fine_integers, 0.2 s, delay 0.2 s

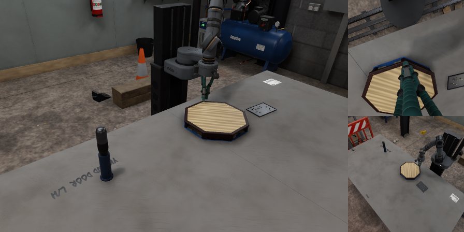R 347 -138 65, -1 1 -100, -41 91 1, 8. Base. Camera 1182 -1118 715, -63 58 -52, 66 75 4
34683,-13776,6530,6537,-30673,-102,808,0,0,0

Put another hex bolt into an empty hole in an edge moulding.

36312,-11778,8743,11306,-29262,-43,905,1,1,0
